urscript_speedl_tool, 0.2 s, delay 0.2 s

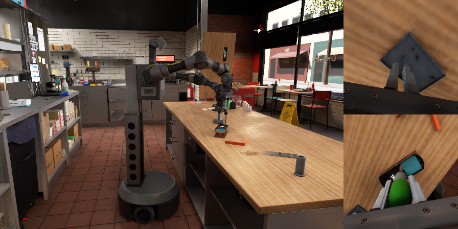R 413 294 1765, 2 100 -2, -66 0 -75, 35. L 453 473 2183, 0 100 0, -39 0 92, 11. Base. Camera 1272, 0 19 98, 100 0 0

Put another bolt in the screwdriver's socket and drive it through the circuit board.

speedl(in_tool([-0.002, 0.000, 0.008, 0.00, 0.00, 0.00]), a=5) # right
rq_move(255) # right
speedl(in_tool([0.000, 0.000, 0.000, 0.00, 0.00, 0.00]), a=5) # left
rq_move(230) # left
set_base([0.000, 0.000, 0.00])
